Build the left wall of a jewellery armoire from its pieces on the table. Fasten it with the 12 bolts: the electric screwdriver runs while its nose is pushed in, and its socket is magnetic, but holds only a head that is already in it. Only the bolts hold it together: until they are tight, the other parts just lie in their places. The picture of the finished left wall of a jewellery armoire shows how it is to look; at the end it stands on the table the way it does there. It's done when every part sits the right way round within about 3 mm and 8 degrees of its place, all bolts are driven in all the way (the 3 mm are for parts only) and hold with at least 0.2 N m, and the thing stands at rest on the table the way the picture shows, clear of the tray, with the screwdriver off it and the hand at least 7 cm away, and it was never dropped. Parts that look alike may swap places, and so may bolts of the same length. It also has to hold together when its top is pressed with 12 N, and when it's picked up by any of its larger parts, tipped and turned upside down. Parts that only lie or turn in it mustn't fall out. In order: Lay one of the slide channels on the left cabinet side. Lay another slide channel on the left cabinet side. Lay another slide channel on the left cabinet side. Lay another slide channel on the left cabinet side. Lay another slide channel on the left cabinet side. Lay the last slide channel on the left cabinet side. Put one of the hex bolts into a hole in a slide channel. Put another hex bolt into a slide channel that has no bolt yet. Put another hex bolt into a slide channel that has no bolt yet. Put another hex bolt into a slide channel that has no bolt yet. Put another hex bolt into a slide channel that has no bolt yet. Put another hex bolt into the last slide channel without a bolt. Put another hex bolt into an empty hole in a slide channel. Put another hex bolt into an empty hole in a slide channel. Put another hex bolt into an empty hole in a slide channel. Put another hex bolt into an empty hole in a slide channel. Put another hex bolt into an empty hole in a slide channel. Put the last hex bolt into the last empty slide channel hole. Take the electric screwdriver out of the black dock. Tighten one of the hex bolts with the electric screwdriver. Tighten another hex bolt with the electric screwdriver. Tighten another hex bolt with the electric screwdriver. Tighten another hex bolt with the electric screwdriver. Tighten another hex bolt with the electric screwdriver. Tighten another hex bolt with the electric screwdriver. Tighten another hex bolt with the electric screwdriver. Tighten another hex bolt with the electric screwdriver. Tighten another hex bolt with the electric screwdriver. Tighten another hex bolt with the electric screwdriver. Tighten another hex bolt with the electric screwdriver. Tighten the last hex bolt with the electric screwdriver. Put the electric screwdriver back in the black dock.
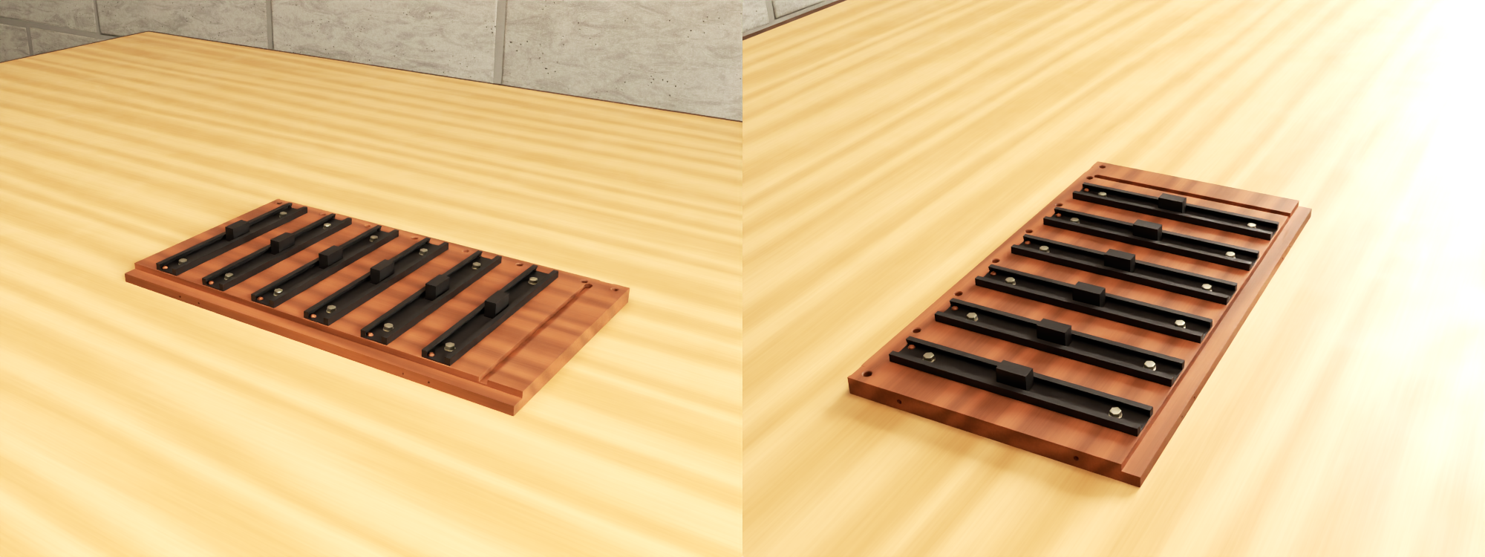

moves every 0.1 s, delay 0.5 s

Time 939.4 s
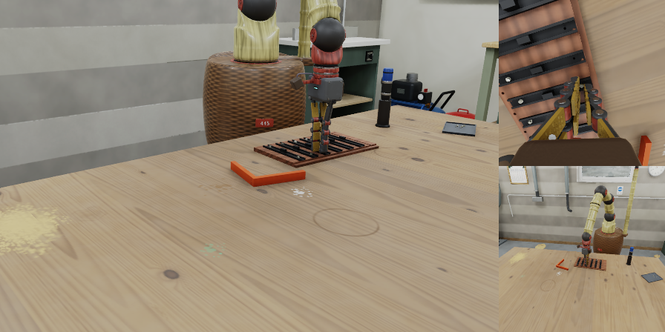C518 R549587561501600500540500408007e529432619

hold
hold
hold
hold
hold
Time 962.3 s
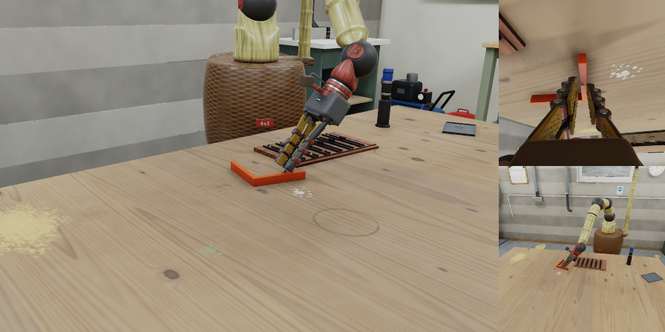C518 R525584516441577474541500409015e540458605

R502500502493499516496
R502501503493499516500
R501501502494500513500
R500501502496500509506
R499500501497500505500
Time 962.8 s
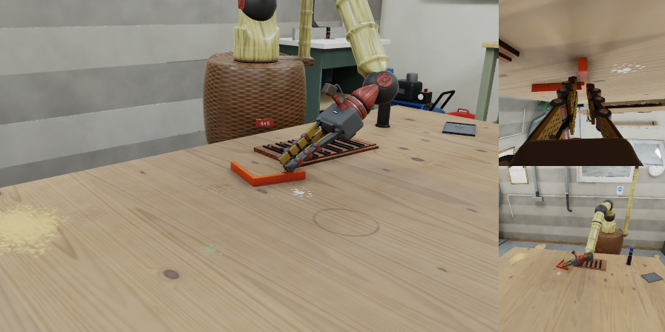C518 R526585516422553465541500409015e550472605

hold
R499498501500500501500
hold
R499499501
hold
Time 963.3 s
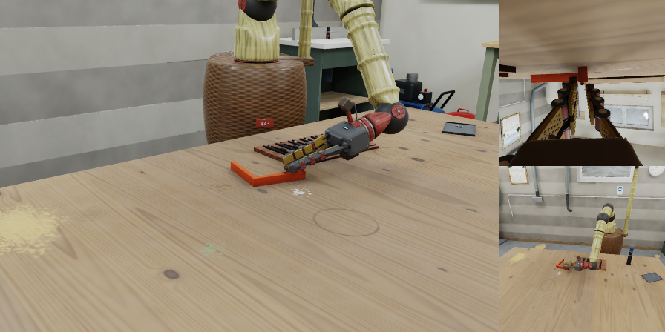C518 R527586516413530461541500409011e555485604

hold
hold
hold
hold
hold
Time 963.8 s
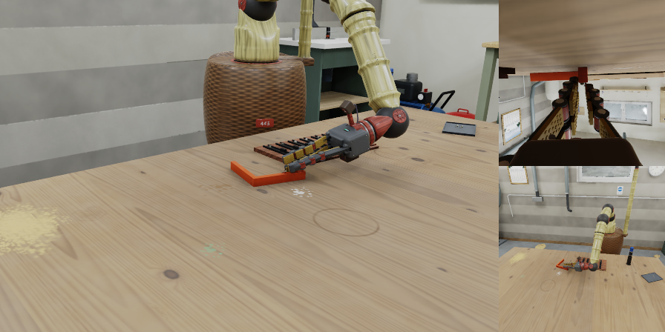C518 R527587517413529461541501409011e555486604

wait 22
R497498500
R495499499
R494499499
R495499499
R497499500
R498499500
hold
hold
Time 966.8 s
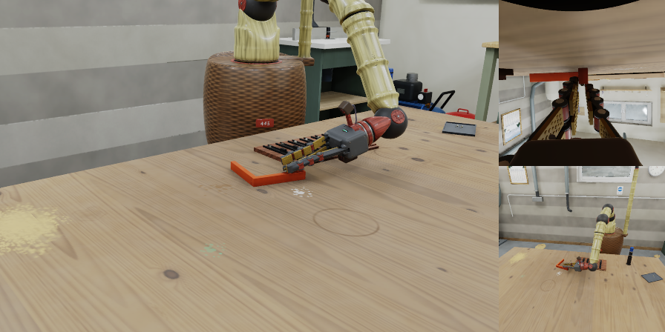C518 R526587516413529461541501409011e554486603

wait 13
R499499501500501500496
hold
hold
hold
hold
hold
